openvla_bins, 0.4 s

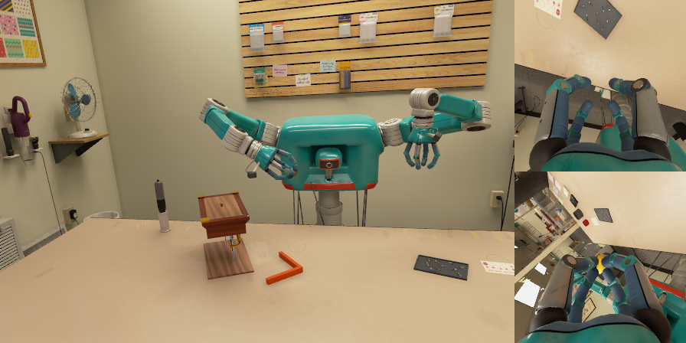R 112 2 1166, 87 50 -3, 12 -15 98, 13, tips 0 -12 121, 12 0 121, 0 14 121, -13 0 121. L 545 -24 1210, 7 96 26, -64 24 -73, 38, tips 0 26 123, 26 0 124, 0 -26 123, -26 0 123. Base. Camera 643, -7 -96 -27

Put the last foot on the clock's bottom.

108 135 125 167 143 158 0 128 128 128 128 128 128 128 128 128 128 128 128 128 128 128 128 127 128 78 128 128 128 128 128 128 128 128 128 128 128 128 128 128 128
